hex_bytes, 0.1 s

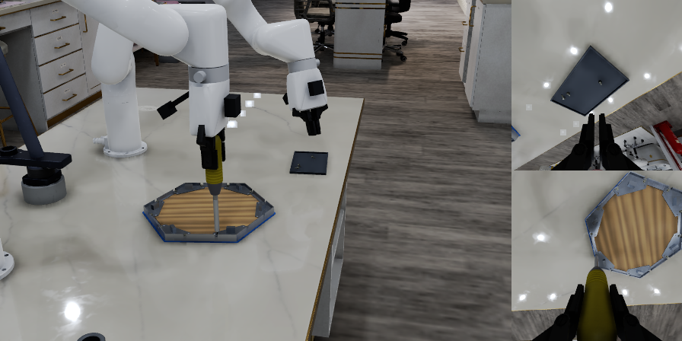R -90 422 1078, 1 100 0, 29 0 96, 34. L 146 518 1511, 18 95 -24, 85 -3 52, 6. Camera 620, -1 39 92, 100 2 0

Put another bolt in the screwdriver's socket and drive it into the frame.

800800800800800800FEF7FF83C86C7B48096B6E8F
